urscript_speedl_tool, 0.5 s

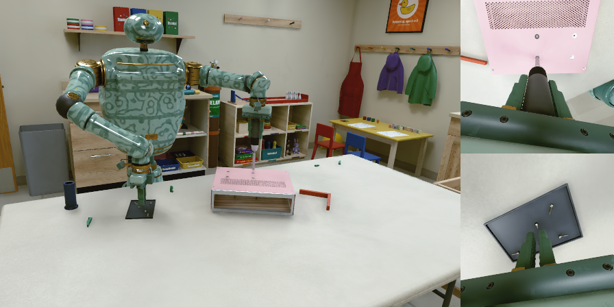R -307 567 1176, 0 100 -1, 8 1 100, 8. L 117 340 1358, 0 100 -1, -96 1 29, 33. Base. Camera 600, 1 30 95, 100 -4 0

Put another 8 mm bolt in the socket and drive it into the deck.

speedl(in_tool([0.000, 0.000, 0.000, 0.00, 0.00, 0.00]), a=5) # right
rq_move(235) # right
speedl(in_tool([0.002, -0.001, 0.019, 0.00, 0.00, 0.00]), a=5) # left
rq_move(255) # left
set_base([0.000, 0.000, 0.000])
